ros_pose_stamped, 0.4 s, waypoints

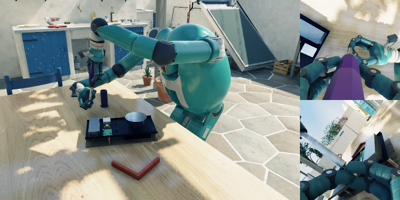R 574 -46 110, 0 100 1, 64 1 -77, 0, tips 0 -5 129, 12 4 130, -12 4 130. L 566 -11 250, 11 -26 -96, 13 -95 27, 22, tips 0 19 145, 12 -21 146, -12 -19 146. Base. Camera 892 1031 590, -48 -78 -39, -86 52 1
right_pose: {position: {x: 0.5743, y: -0.0457, z: 0.1100}, orientation: {x: -0.661, y: -0.237, z: -0.240, w: 0.670}}
right_gripper: {position: 0.0000}
right_thumb: {thumb_x: 0.0000, thumb_y: -0.0046, thumb_z: 0.1289}
right_index: {index_x: 0.0115, index_y: 0.0039, index_z: 0.1304}
right_middle: {middle_x: -0.0115, middle_y: 0.0039, middle_z: 0.1298}
left_pose: {position: {x: 0.5659, y: -0.0106, z: 0.2497}, orientation: {x: 0.987, y: 0.072, z: 0.048, w: 0.134}}
left_gripper: {position: 0.0223}
left_thumb: {thumb_x: 0.0000, thumb_y: 0.0191, thumb_z: 0.1447}
left_index: {index_x: 0.0115, index_y: -0.0212, index_z: 0.1460}
left_middle: {middle_x: -0.0115, middle_y: -0.0194, middle_z: 0.1459}
base: {forward: 0.0000, left: 0.0000, turn_left: 0.000}

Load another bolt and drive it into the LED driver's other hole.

right_pose: {position: {x: 0.5730, y: -0.0465, z: 0.1109}, orientation: {x: -0.685, y: -0.249, z: -0.235, w: 0.643}}
right_gripper: {position: 0.0004}
right_thumb: {thumb_x: 0.0000, thumb_y: -0.0024, thumb_z: 0.1275}
right_index: {index_x: 0.0115, index_y: 0.0010, index_z: 0.1290}
right_middle: {middle_x: -0.0115, middle_y: 0.0022, middle_z: 0.1288}
left_pose: {position: {x: 0.5659, y: -0.0123, z: 0.2496}, orientation: {x: 0.987, y: 0.072, z: 0.048, w: 0.133}}
left_gripper: {position: 0.0071}
left_thumb: {thumb_x: 0.0000, thumb_y: 0.0042, thumb_z: 0.1387}
left_index: {index_x: 0.0115, index_y: -0.0062, index_z: 0.1410}
left_middle: {middle_x: -0.0115, middle_y: -0.0085, middle_z: 0.1420}
